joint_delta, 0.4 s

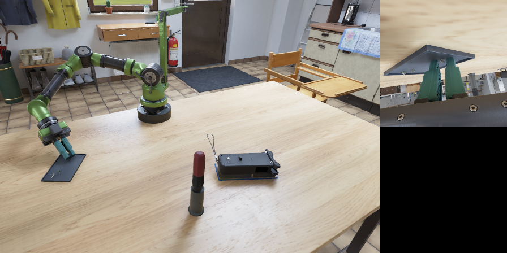R joints -9 -75 -116 89 -34 67 -114, -161 -422 22, 71 -29 -64, 38 92 1, 12. Camera 453 -982 584, -22 83 -52, 96 28 3

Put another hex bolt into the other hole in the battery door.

R500500500500500500500488
